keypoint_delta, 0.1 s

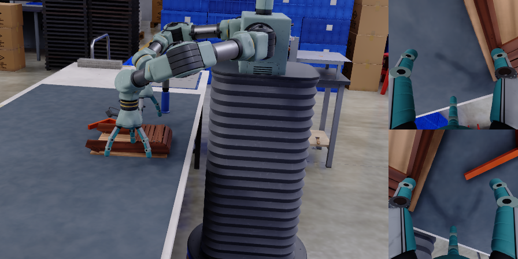R -196 588 1835, -1 100 0, 1 0 100, 142, tips 0 -85 146, 71 41 146, -71 41 147. L -198 589 1450, 1 100 0, 1 0 100, 142, tips 0 85 146, 71 -41 147, -71 -41 146. Base. Camera 652, 2 33 94, 100 -5 0

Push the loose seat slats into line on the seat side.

R500500503t500501500i500500500m500500500 L500500498499500500499499500t500498500i500500500m500500500 B500500500
